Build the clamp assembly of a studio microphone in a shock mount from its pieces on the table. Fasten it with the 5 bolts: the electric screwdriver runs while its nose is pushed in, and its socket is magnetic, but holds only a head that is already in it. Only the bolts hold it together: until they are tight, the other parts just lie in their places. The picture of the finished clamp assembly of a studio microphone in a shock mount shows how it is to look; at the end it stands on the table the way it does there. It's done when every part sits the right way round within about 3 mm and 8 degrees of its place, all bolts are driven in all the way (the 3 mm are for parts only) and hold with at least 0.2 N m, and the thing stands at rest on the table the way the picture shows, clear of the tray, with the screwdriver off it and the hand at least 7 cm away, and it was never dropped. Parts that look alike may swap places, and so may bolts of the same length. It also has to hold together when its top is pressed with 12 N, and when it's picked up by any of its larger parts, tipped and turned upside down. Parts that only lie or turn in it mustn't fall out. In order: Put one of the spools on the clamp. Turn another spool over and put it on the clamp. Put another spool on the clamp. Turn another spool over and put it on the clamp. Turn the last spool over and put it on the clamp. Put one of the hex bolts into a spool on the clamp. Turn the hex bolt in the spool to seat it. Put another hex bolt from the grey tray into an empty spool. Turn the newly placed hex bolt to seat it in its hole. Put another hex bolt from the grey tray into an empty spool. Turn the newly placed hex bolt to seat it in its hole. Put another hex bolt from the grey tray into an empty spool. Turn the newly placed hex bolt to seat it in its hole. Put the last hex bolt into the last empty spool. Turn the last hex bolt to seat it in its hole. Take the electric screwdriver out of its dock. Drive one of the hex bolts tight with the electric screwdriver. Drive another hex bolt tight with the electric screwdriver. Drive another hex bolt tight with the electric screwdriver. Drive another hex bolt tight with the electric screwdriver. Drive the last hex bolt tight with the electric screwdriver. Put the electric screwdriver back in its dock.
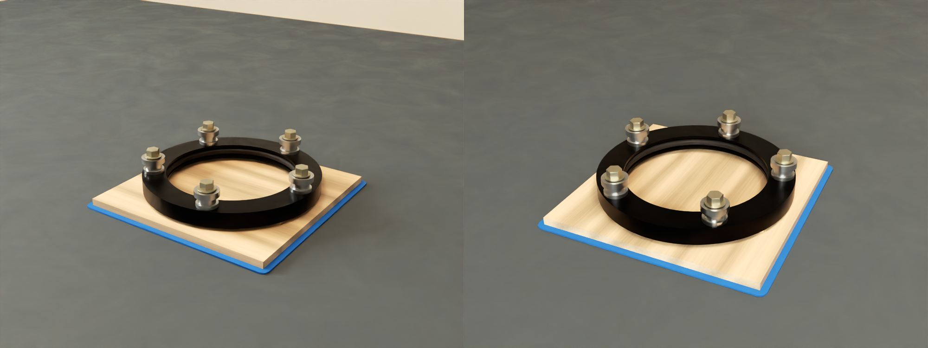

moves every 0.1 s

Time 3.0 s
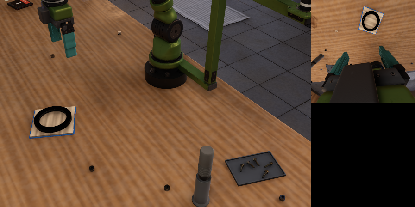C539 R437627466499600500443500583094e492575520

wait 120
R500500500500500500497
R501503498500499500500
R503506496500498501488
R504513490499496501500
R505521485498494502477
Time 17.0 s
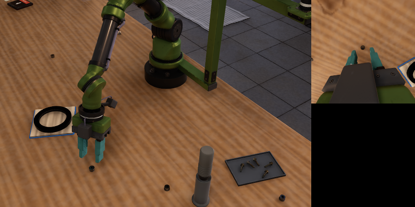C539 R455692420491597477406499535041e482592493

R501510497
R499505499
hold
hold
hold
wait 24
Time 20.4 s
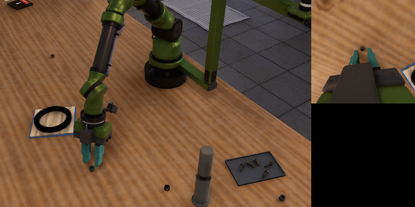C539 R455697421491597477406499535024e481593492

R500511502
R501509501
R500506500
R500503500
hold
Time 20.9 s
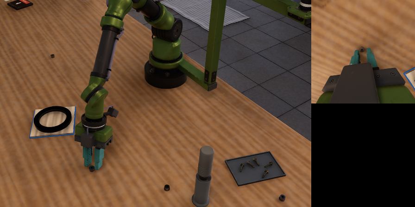C539 R455701421491597477406500535024e480595491

hold
R500500500500500500485
hold
hold
hold
hold
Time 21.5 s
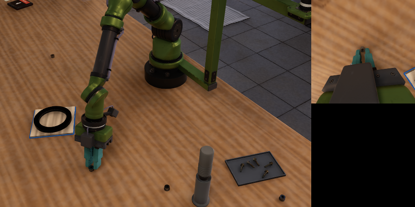C539 R455701421491597477406500535015e480595491

hold
R500500500500500500504
hold
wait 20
R500497501
R499493502500499500500
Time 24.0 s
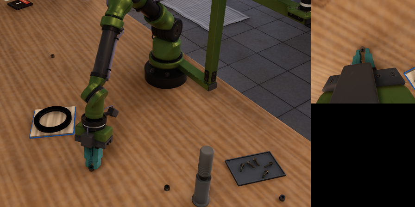C539 R455700421491597477406500535015e480595491

R496486504500498500500
R492479508500497500500
R486474514500495499500
R480473520500493499500
R473476527500491500500
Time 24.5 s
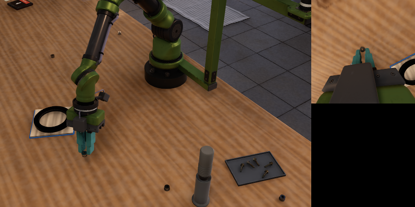C539 R449689427493597476404500528015e478589500

R467482533500489500500
R463489536500488500500
R461496538501488500500
R462504539501488500500
R464510538500488500500
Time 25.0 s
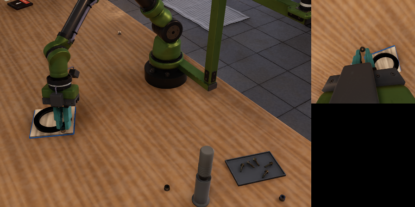C539 R430684447498597476400500506015e469587514

R468513533500490500500
R474514527500491500500
R481514519500493501500
R487513512500496501500
R492509507500498500500
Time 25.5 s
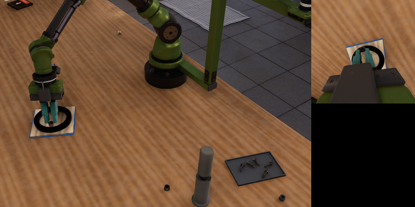C539 R417692460501597475400499492015e460592521

R496506504
hold
hold
hold
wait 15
R500501499
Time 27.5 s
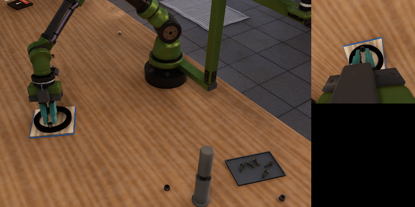C539 R416693461502597475400499491015e459593521

R500501498
R501503498
R501505500
R500505501
R500505501
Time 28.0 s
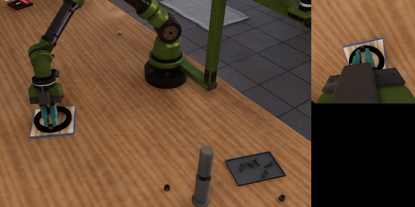C539 R416695460502597475400500491015e458594521

hold
R500502500499500500514
R499500500499500500510
R499500500500500500500
R500500500
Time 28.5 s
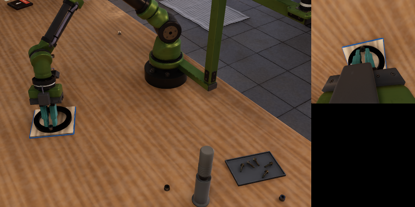C539 R416696460502597475400499491017e458594521

hold
hold
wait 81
R500497500
R501493499
R505488497
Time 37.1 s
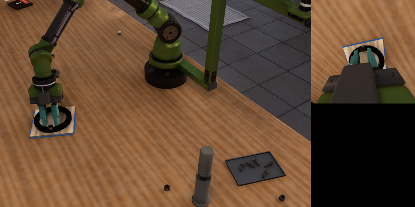C539 R416694460502597475400499491025e458594521

R511483493500500500503
R520480488
R528479484500500500506
R537481478
R543484474500500500508
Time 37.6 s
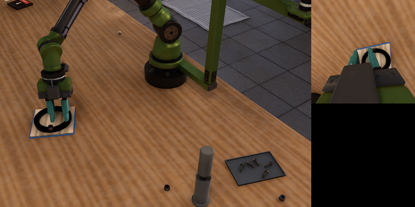C539 R429684453501597475400499491031e467587519

R546489472
R547493472
R547495471
R547497469501500500504
R547498469
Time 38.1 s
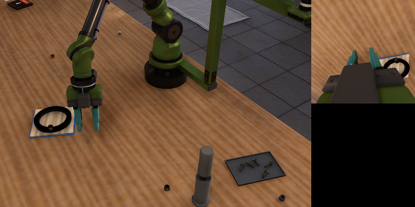C539 R454681437501597475400499491037e478583512

R547498470
R547499471
R548501470
R547503470
R545505471500501500503
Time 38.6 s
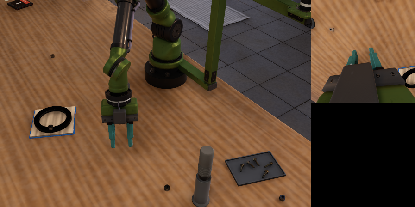C539 R477680423501597475400499491037e487584501

R545509471
R545512472
R542515475
R538516478
R529516483
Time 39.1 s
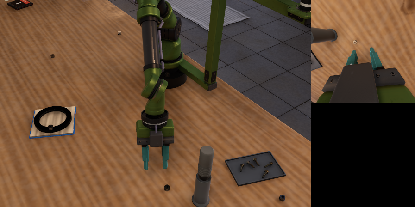C539 R503687407501597476400499492040e496591487

R522515487
R513513492
R506510497
R502505499
R501502500
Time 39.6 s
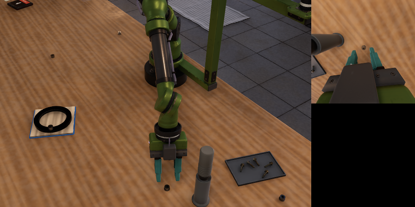C539 R509693403501597475400499492040e499596482

hold
hold
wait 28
R500501500500500500495
R499504501
R499508501500500500487
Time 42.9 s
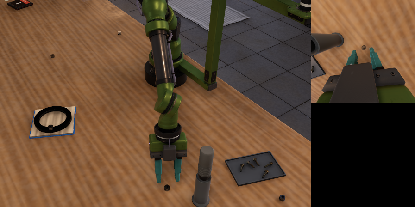C539 R509694404501597475400499492040e499596482

R498511501
R499512501500500500497
R499512501
R499510501
R499507501
